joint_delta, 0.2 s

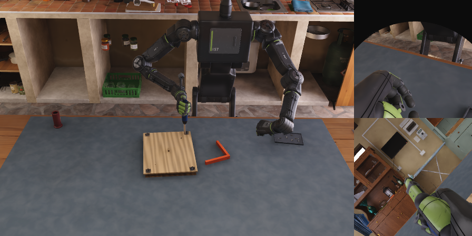R joints -9 50 -35 124 106 36 11, 429 -162 227, 64 77 -1, 76 -64 11, 0, tips 65 95 80, 22 45 71, 5 44 73, -11 41 73, -29 45 71. L joints 57 24 -70 46 99 -109 -97, 408 212 63, -41 22 -88, 60 79 -9, 0, tips 17 -36 106, 18 -58 108, 6 -43 74, -9 -40 66, -21 -39 59. Torso joints 469. Base. Camera 1916 -252 1201, -82 0 -57, 0 100 1

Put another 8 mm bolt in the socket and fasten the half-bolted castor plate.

R498492499489481498521500t499500499i500500497m500501496r500501496l500499498 L496521473557452488396500t500500500i500500500m500500499r500500500l500500500 B500500500
